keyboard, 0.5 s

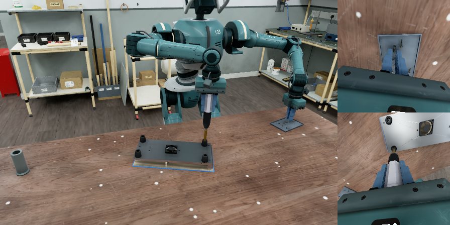R 159 440 877, 0 100 0, -100 0 6, 29. L 642 630 1151, 1 100 0, 27 0 -96, 9. Base. Camera 656, 0 47 89, 100 -1 0

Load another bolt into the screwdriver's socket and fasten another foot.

R> f1 x29 L> f9 e1
